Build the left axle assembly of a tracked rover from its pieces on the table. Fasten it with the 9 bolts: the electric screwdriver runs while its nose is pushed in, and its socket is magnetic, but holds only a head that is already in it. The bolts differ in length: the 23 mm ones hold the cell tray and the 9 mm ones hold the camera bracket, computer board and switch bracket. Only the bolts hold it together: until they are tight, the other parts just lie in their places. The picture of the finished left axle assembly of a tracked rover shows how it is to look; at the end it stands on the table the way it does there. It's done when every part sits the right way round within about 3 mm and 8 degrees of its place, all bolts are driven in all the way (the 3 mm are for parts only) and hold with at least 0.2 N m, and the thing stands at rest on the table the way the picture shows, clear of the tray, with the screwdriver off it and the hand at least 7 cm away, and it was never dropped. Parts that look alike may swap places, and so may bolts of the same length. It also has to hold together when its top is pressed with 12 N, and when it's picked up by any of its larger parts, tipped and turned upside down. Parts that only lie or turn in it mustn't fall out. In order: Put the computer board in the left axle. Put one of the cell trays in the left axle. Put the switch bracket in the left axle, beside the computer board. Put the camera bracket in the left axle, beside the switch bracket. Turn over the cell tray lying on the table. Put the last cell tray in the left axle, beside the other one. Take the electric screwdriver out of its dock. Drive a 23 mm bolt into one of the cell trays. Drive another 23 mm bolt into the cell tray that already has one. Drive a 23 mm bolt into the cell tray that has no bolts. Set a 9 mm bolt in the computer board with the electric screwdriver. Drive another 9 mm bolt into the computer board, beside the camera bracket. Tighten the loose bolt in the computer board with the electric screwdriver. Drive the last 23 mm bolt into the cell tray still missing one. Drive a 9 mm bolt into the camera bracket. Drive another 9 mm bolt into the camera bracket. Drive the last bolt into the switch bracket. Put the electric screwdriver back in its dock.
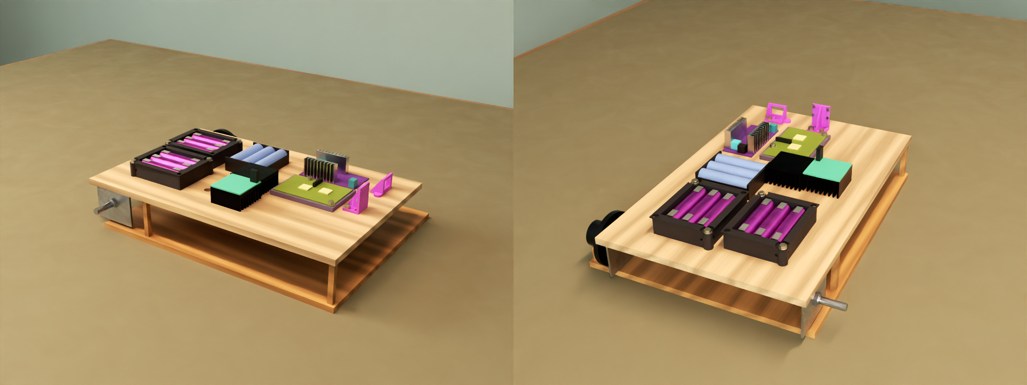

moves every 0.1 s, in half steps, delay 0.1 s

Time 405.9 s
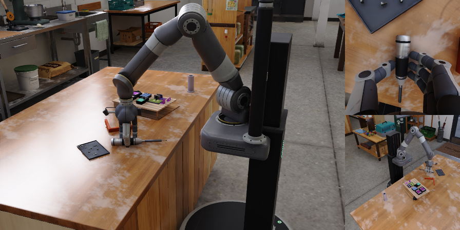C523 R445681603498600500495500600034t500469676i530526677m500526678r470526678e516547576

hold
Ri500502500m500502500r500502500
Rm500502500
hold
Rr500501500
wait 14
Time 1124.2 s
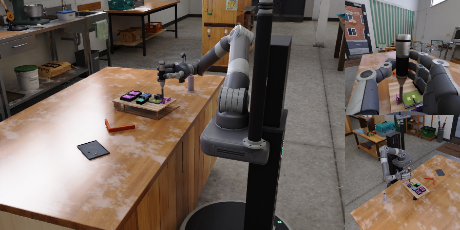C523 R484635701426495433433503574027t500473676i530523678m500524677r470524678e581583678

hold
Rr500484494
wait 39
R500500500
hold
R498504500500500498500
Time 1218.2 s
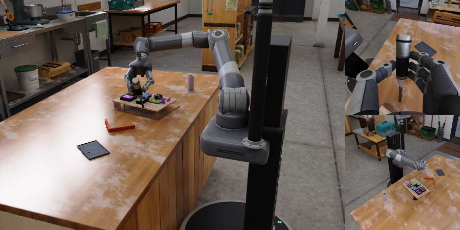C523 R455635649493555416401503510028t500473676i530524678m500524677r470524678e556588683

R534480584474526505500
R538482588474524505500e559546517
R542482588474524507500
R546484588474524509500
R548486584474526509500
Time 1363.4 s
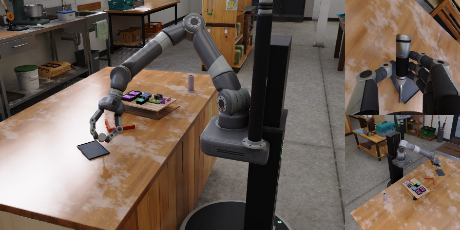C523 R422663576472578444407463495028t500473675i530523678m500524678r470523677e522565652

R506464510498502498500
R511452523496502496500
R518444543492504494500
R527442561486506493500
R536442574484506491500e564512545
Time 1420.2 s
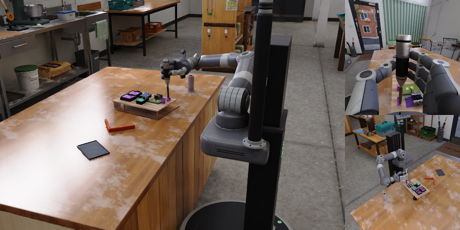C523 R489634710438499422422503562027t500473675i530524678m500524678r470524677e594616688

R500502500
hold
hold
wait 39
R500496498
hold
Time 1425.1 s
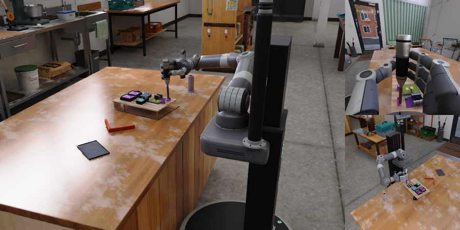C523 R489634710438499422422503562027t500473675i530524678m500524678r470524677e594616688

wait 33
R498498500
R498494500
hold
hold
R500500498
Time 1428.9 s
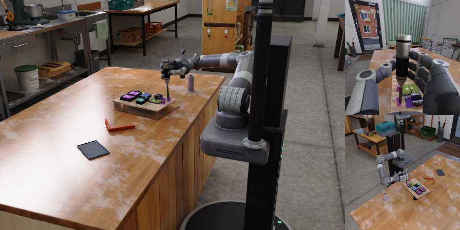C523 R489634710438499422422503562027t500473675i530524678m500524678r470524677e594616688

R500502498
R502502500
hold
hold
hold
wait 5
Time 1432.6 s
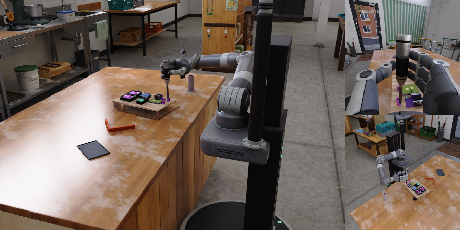C523 R489634710438499422422503562027t500473675i530523678m500524678r470524677e594616688

R500502500
R500502500
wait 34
R500496498
R500494498
hold
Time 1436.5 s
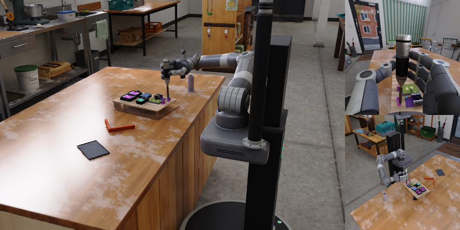C523 R489634710438499422422503562027t500473675i530523678m500524678r470524677e594616688

R500498500
R500502500
R502504500
hold
hold
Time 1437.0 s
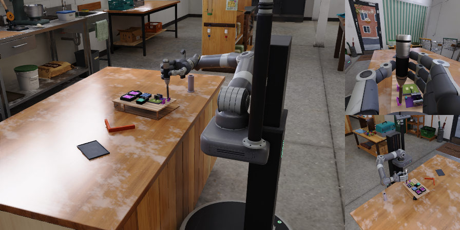C523 R489634710438499421421503562027t500473675i530523678m500524678r470524677e594616688

hold
hold
Rm500486495
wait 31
R500498500
R500496500
R500494500
hold
R500498500
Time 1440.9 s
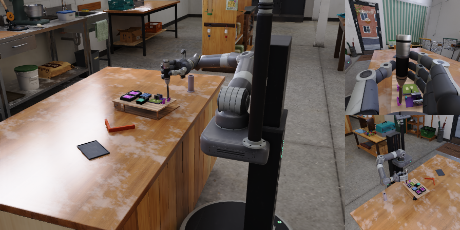C523 R489634710438499422422503562027t500473675i530523678m500524678r470524677e594616688

R500502500
R500504498
hold
hold
R500500500
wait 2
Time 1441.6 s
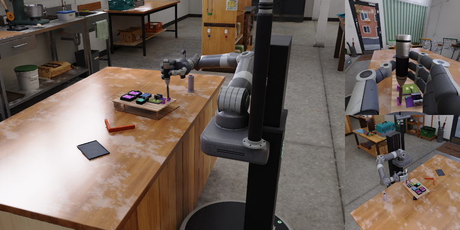C523 R489634710438499422422503562027t500473675i530523678m500524678r470524677e594616688

hold
hold
Rt500528488
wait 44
R500496500
R500494500
hold
hold
R500500500
R500504500
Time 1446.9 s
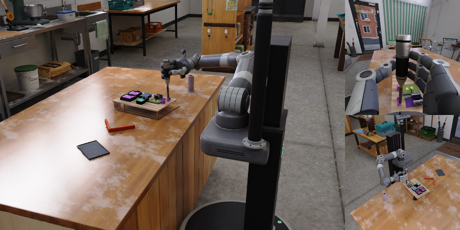C523 R489634710438499422422503562027t500473675i530523678m500524678r470524677e594616688

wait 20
Rm500487496
hold
hold
hold
hold
hold
hold
hold
hold
hold
hold
hold
hold
hold
hold
R500498498
R500494498
hold
hold
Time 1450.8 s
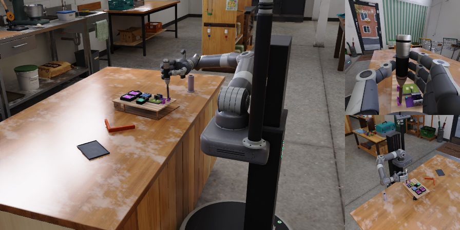C523 R489634710438499422422503562027t500473675i530523678m500524678r470524677e594616688

hold
R500502498
hold
hold
hold
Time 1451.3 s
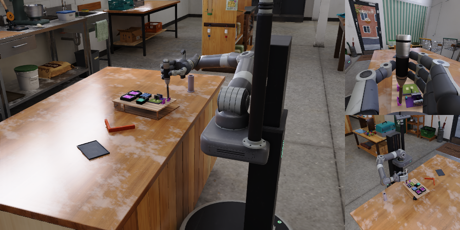C523 R489634710438499422422503562027t500473675i530523678m500524678r470524677e594616688

hold
hold
hold
R500500500
hold
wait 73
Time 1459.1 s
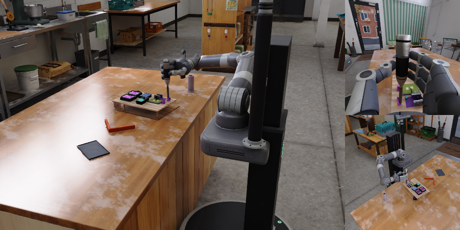C523 R489634710438499422422503562027t500473675i530523678m500524678r470524677e594616688

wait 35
R500498498
R500496498
R500496502
R500496504
hold
hold
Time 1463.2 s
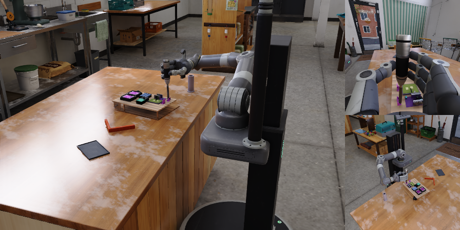C523 R489634710438499422422503562027t500473675i530523678m500524678r470524677e594616688

R502500498
R502504498
hold
hold
hold
hold
hold
hold
hold
hold
hold
hold
hold
Ri500484494
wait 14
Ri500484495
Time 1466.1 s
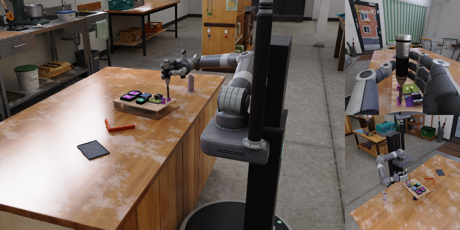C523 R490634710438499422422503562027t500473675i530523678m500524678r470524677e594616688

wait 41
Rm500486495
hold
hold
hold
hold
hold
hold
hold
hold
hold
hold
hold
Ri500483494
hold
hold
hold
hold
hold
hold
hold
hold
hold
hold
hold
hold
hold
hold
hold
hold
hold
hold
hold
R500498502
R498496502
R500496502
R502496502
hold
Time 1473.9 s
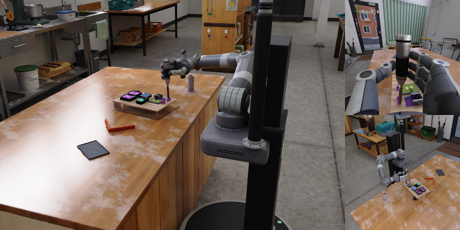C523 R489634710438499422422503562027t500473675i530524678m500524678r470524677e593616688

hold
R500500500
R500502500
R500502500
hold
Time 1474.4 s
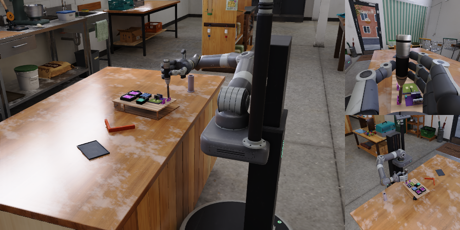C523 R490634711438499422422503562027t500473675i530524678m500524678r470524677e593617688

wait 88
R500500500
R500496500
R498496498
hold
R498494498
hold
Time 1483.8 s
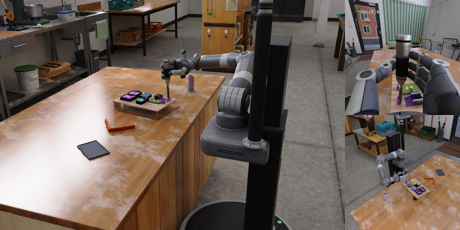C523 R489634710438499422422503562027t500473675i530524678m500524678r470524677e593616688

R500500498
R500504500
R500504500
hold
hold
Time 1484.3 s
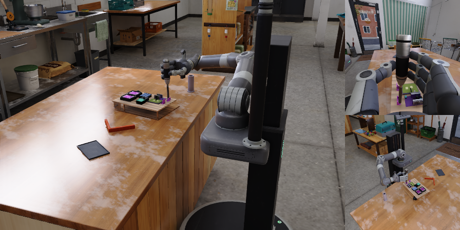C523 R489634710438499422422503562027t500473675i530524678m500524678r470523677e593617688

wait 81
Rm500487496
R500498500
R500494500
hold
R498494498
hold
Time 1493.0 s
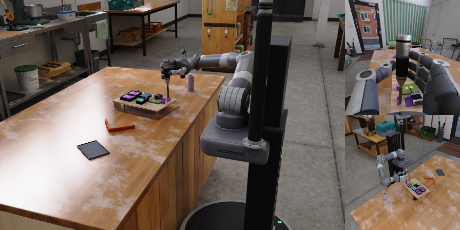C523 R489634710438499422422503562027t500473675i530524678m500524678r470524677e593616688

R498498500
R498498500
hold
hold
hold
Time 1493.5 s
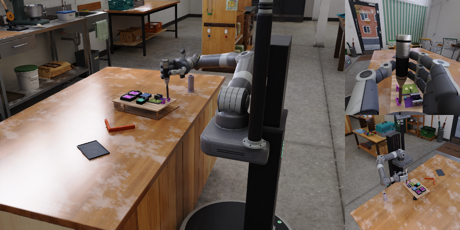C523 R489634710438499422422503562027t500473675i530524678m500524678r470524677e593616688

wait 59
R502498500
hold
R502498500
R502498498
hold
hold
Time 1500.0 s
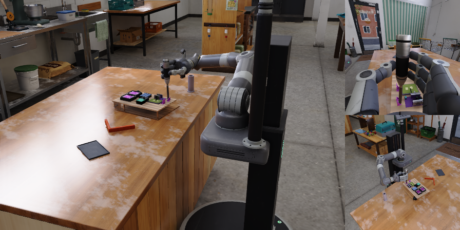C523 R489634710438499422422503562027t500473675i530524678m500524678r470524677e593616688

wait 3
R500500500
R500502500
R500504500
hold
hold
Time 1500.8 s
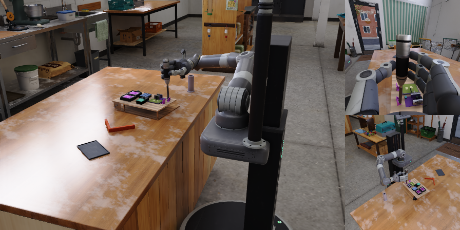C523 R489634710438499422422503562027t500473675i530524678m500524678r470524677e593616688

R500502500
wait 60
R500500500
R500498500
R500496500
hold
R502496498
hold
R500498500
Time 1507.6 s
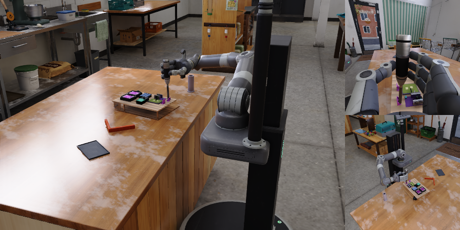C523 R489634710438499422422503562027t500473675i530524678m500524678r470524677e593616688

R500502500
R500504500
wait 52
Rm500486495
hold
hold
hold
hold
hold
hold
hold
hold
hold
hold
hold
hold
hold
hold
hold
hold
hold
hold
hold
hold
hold
hold
hold
hold
hold
hold
hold
hold
hold
hold
hold
hold
hold
hold
hold
hold
hold
hold
hold
hold
hold
hold
hold
hold
hold
hold
hold
R500500500
R500496500
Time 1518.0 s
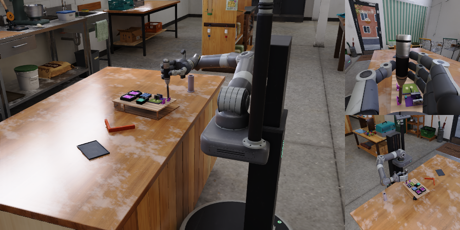C523 R489634710438499422422503562027t500473675i530524678m500524678r470524677e593616688

R500494498
hold
hold
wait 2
R500502500
R500504500
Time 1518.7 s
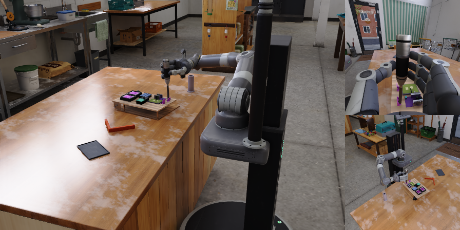C523 R489634710438499422422503562027t500473675i530524678m500524678r470524677e593616688

hold
hold
hold
hold
hold
hold
hold
hold
hold
hold
hold
hold
hold
hold
hold
hold
hold
hold
hold
hold
hold
hold
hold
hold
hold
hold
hold
hold
hold
hold
hold
hold
hold
hold
hold
hold
hold
hold
hold
hold
Ri500482493
hold
hold
hold
Ri500483494
hold
hold
hold
hold
hold
hold
hold
hold
hold
hold
Rm500487496
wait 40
R500500498
hold
hold
hold
R500500500
hold
hold
hold
hold
R500502500
R500504500
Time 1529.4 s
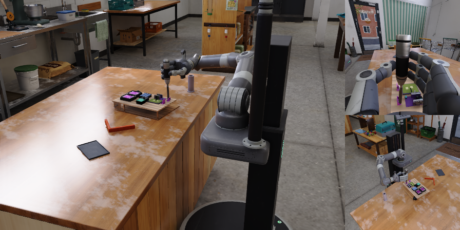C523 R489634710438499422422503562027t500473675i530523678m500524678r470524677e593616688

R498506500
R498508500
R500508500
R500508500
Re504510500
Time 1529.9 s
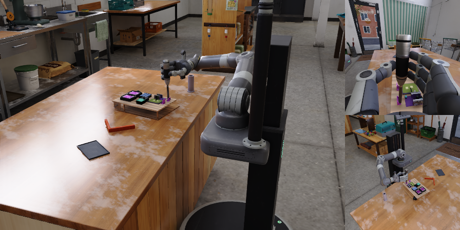C523 R489635710438499421421503562027t500473675i530523678m500524678r470523677e593617688

hold
R500506500
hold
hold
R500508500
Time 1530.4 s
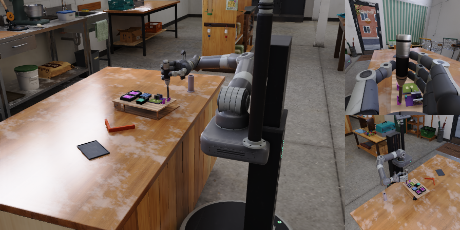C523 R489635710438499421421503562027t500473675i530523678m500524678r470523677e593618688

hold
hold
hold
hold
hold
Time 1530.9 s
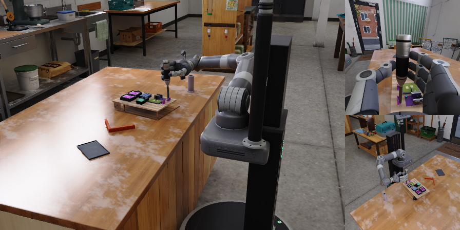C523 R489636710438499421421503562027t500473675i530523678m500524678r470523677e593618688

hold
hold
hold
R498506500
hold
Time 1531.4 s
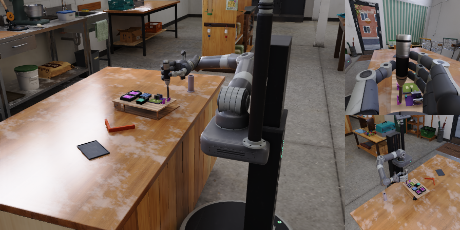C523 R489636710438499421421503562027t500473675i530523678m500524678r470523677e593618688

hold
R500506500
hold
hold
hold
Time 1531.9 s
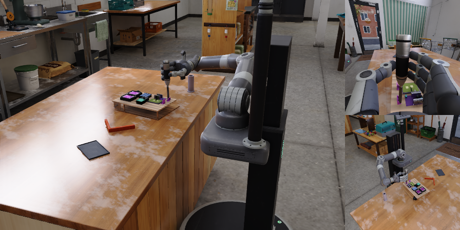C523 R489636710438499421421503562027t500473675i530523678m500524678r470523677e593618688

R500506500
hold
hold
hold
R498508500
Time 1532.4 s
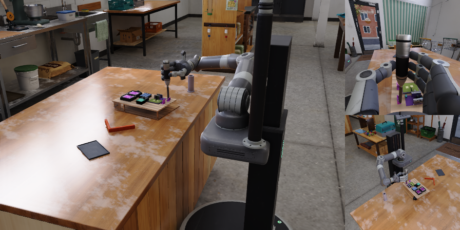C523 R489636710438499421421503562027t500473675i530523678m500524678r470523677e593618688

hold
Rt500526490i500481493m500485495
hold
hold
Rt500527489m500485495
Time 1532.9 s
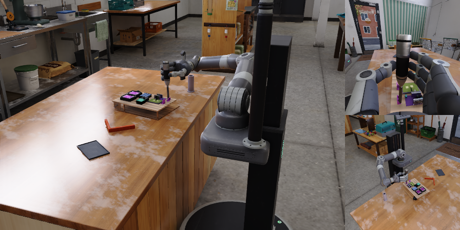C523 R489636710438499421421503562027t500473675i530524678m500524678r470524678e593618688

hold
hold
hold
hold
hold
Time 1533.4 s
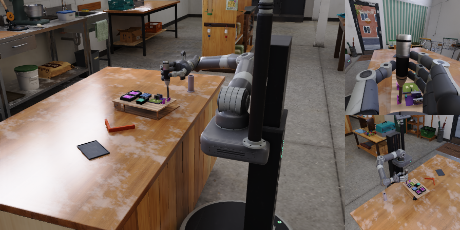C523 R489636710438499421421503562027t500473675i530524678m500524678r470524677e593618688

hold
R500502500
R500496500
R500490500
R500484500
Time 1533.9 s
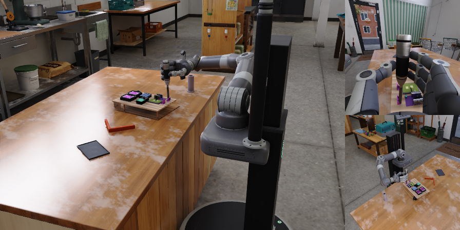C523 R489635710438499421421503562027t500473675i530524678m500524678r470524678e593618688

R500480500
R502476498
R502488500
R500494500
hold
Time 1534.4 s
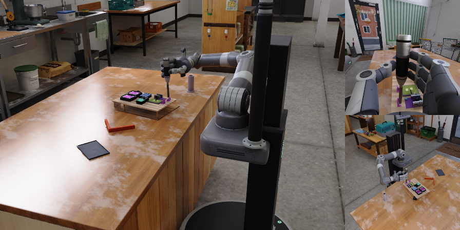C523 R489632710438499422422503562027t500473675i530524678m500524678r470524678e594616688

hold
hold
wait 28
Rm500485494
hold
hold
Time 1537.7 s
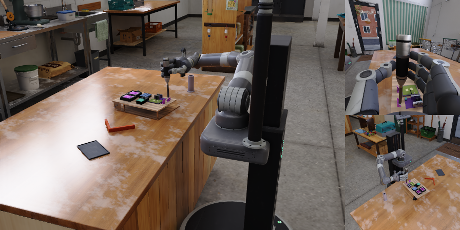C523 R489632710438499422422503562027t500473675i530524678m500524678r470524677e594616688

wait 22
Rm500486495
hold
hold
hold
Rt500527490
hold
hold
hold
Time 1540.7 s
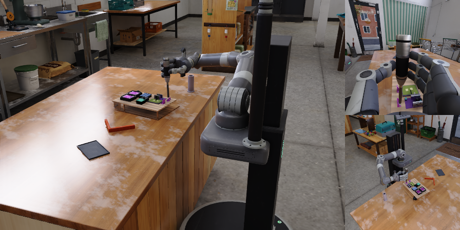C523 R489632710438499422422503562028t500473675i530523678m500524677r470524677e594616688

Rt500528489
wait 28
R500494500
R500486502
R500476502500502500500m500487496
R507472514500506500500
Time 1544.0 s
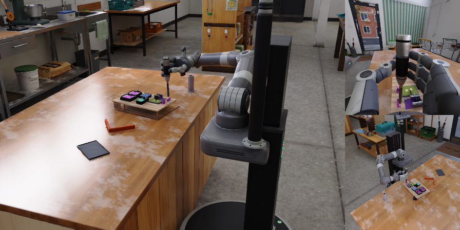C523 R489630711438499422422503562028t500473676i530523678m500524677r470523677e593615688

R518470531500512502500
R529472555500520502500
R540480572500526502500
R544486582500530502500t500528488
R546490586500530500500
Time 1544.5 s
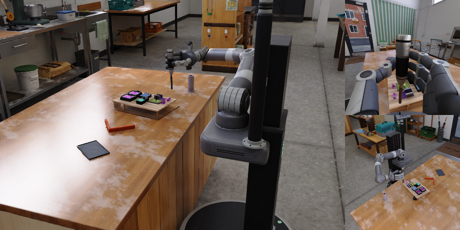C523 R496623724426499433433502574028t500473676i530523678m500524677r470523677e597612685

R546490586500530500500e520508493
R546490584500532502500
R548490584500532502500
R546490584500532502500
R546490586500532502500
